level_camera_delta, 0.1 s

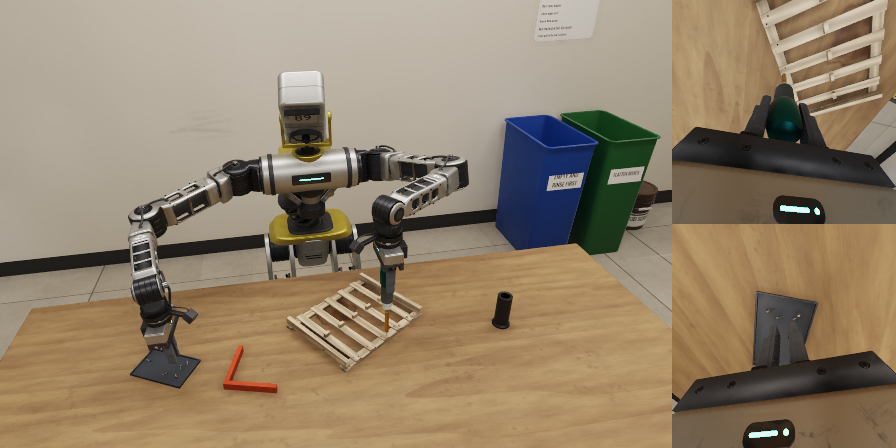R -437 874 886, 7 100 1, 7 1 -100, 13. L 104 741 984, 1 100 0, -18 0 98, 37. Base. Camera 931, -2 50 87, 100 4 0

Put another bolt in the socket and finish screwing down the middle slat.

R468510490499500508496 L500499500500500500490 B500500500
